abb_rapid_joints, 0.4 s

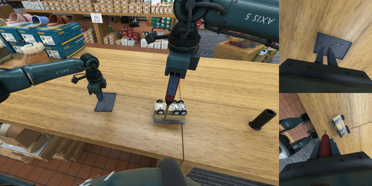R joints 107 18 -85 96 -73 98 -2, 406 -19 275, -1 0 -100, 99 -14 -1, 29. L joints 79 54 -88 87 -96 83 138, 505 319 64, 0 0 -100, 97 25 0, 13. Torso joints 331. Base. Head 13 42. Camera 111 18 506, 72 16 -67, 22 -98 0
T_ROB_R: MoveAbsJ [106.6,18.2,-84.8,96.4,-72.6,98.3,-1.7], vmax, fine, tool0;
T_ROB_R: g_MoveTo 29.0;
T_ROB_L: MoveAbsJ [79.3,53.8,-87.9,87.1,-95.9,83.2,138.1], vmax, fine, tool0;
T_ROB_L: g_MoveTo 13.0;
Set_torso [331.4];
Set_base [0.0,0.0,0.0];
Set_head [12.6,42.1];

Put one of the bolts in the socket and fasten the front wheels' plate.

T_ROB_R: MoveAbsJ [106.7,18.2,-84.7,96.4,-72.6,98.4,-1.7], vmax, fine, tool0;
T_ROB_R: g_MoveTo 0.4;
T_ROB_L: MoveAbsJ [79.7,50.7,-87.5,88.0,-96.3,84.3,142.3], vmax, fine, tool0;
T_ROB_L: g_MoveTo 9.1;
Set_base [0.1,0.1,0.0];
Set_head [12.5,42.1];
